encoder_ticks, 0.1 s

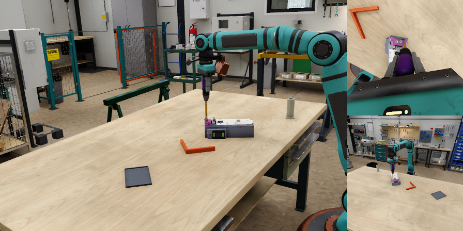R joints 14 14 80 0 86 122, 777 -180 990, 1 1 -100, 70 -71 0, 34. Base. Camera 190 1312 1361, 44 -85 -30, -89 -45 -5
2208,2203,2958,2044,3030,3431,34,0,0,2048

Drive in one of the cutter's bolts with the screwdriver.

2207,2204,2958,2041,3029,3431,1,0,0,2048
